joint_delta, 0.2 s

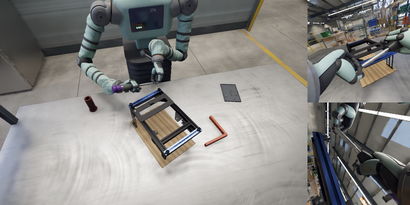R joints 9 38 -27 108 0 31 -11, 472 -122 195, 87 47 -13, -13 49 86, 0, tips 31 55 85, 16 28 62, 5 27 61. L joints 13 0 -48 127 1 -104 107, 388 -30 158, 36 -45 -82, -91 -38 -18, 0, tips 15 -34 90, 16 -46 91, 6 -37 56. Torso joints 254. Base. Camera 993 -133 744, -63 10 -77, 20 98 -4

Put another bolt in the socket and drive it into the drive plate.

R491518508534533421535500t498506496i502509481m500512484 L500501499501499500500500t501498500i500502499m500500499 B500500500
